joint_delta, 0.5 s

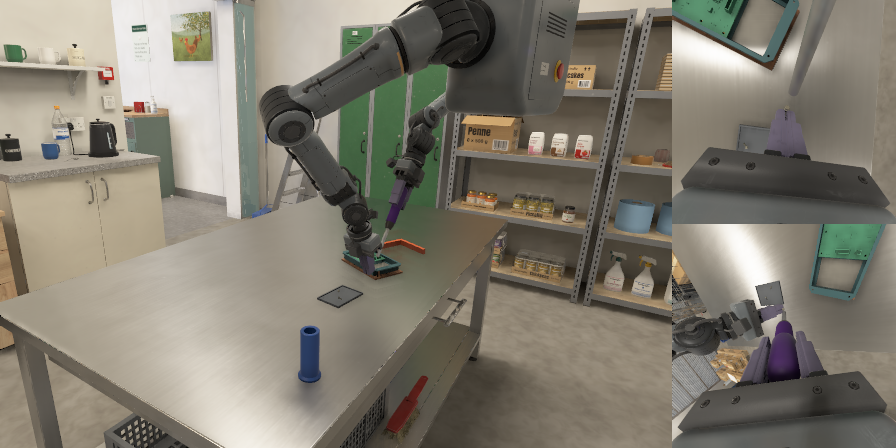R joints 76 42 -117 126 -30 -18 -25, 291 -37 246, -1 54 -84, 0 -84 -54, 34. L joints 57 38 -118 102 -25 -20 -133, 289 95 74, 0 -38 -93, -100 0 0, 2. Torso joints 596. Base. Camera -387 1042 561, 62 -73 -29, -76 -65 3

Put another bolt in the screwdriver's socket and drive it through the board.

R500501500501501501500490 L493515504505530526482498
